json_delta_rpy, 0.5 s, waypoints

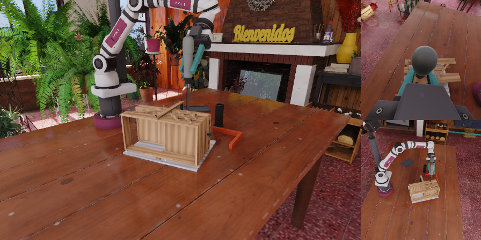R 468 54 300, 16 -62 -77, -97 -26 0, 29. Camera 954 -446 395, -67 65 -36, 69 72 -1

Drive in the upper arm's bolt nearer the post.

{"arm": {"position": {"x": 0.7, "y": 0.5, "z": -0.9}, "rotation": {"roll": 0.0, "pitch": -0.3, "yaw": 0.0}, "grip": 0.00}}
